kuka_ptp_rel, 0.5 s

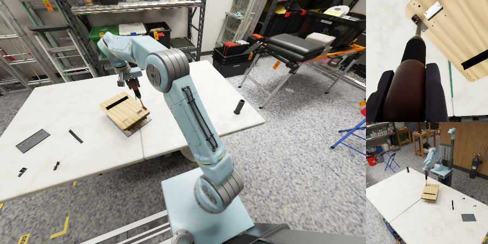R joints -17 39 13 63 -41 96 0, 621 232 283, 3 -5 -100, -1 100 -5, 34. Torso joints 451. Base. Camera 11 159 672, 59 -21 -78, -34 -94 0

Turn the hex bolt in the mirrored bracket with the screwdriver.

PTP_REL {A1 0.14, A2 -0.01, A3 0.13, A4 0.17, A5 0.30, A6 -0.38, A7 0.16}
GRIP(47.4)
